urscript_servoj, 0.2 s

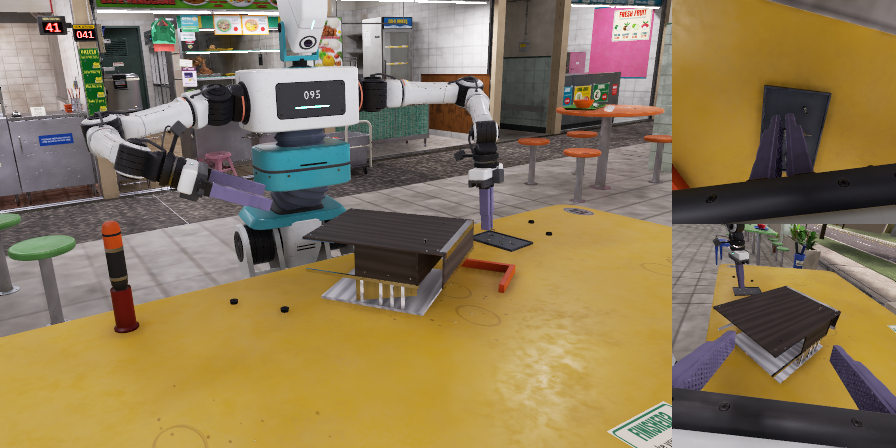R joints 58 75 -63 87 -29 67 -85, 488 -264 238, 20 91 -36, 98 -21 0, 128. L joints 87 79 -105 110 -100 71 -120, 399 410 44, 7 2 -100, -45 89 -1, 6. Torso joints 335. Base. Camera 1543 -577 500, -87 40 -29, 42 91 -4
servoj([1.0175, 1.3038, -1.0984, 1.5225, -0.5067, 1.1710, -1.4892]) # right
rq_move(0) # right
servoj([1.5193, 1.3722, -1.8333, 1.9210, -1.7505, 1.2385, -2.0895]) # left
rq_move(243) # left
set_torso([0.335])
set_base([0.000, 0.000, 0.0000])

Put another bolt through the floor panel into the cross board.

servoj([1.0175, 1.3045, -1.0984, 1.5237, -0.5068, 1.1702, -1.4889]) # right
servoj([1.5318, 1.3736, -1.7920, 1.9057, -1.6573, 1.2169, -2.0338]) # left
rq_move(255) # left
